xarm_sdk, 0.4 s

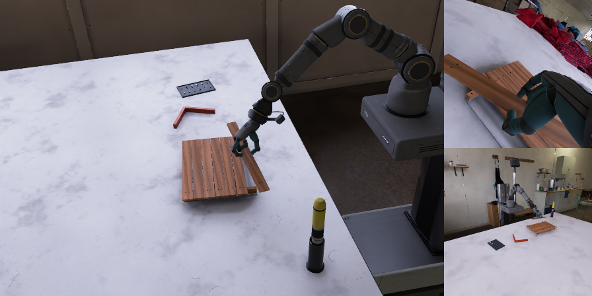R 628 89 856, -1 21 -98, 99 17 3, 17, tips 14 18 92, 14 58 92, 5 38 53. Base. Camera 844 1304 1802, -9 -80 -59, -98 16 -6
arm.set_servo_cartesian([627.8, 88.9, 856.1, 178.4, -12.2, 99.9])
arm.set_gripper_position(179)
arm.move_thumb(14.1, 18.0, 91.7)
arm.move_index(14.1, 57.6, 92.1)
arm.move_middle(5.1, 37.6, 52.7)
base.move(0.0, 0.0, 0.0)

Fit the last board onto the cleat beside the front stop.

arm.set_servo_cartesian([621.6, 67.1, 857.2, 173.2, -11.1, 93.2])
arm.set_gripper_position(21)
arm.move_thumb(13.6, 29.2, 87.2)
arm.move_index(17.0, 44.8, 85.5)
arm.move_middle(5.1, 37.6, 52.6)
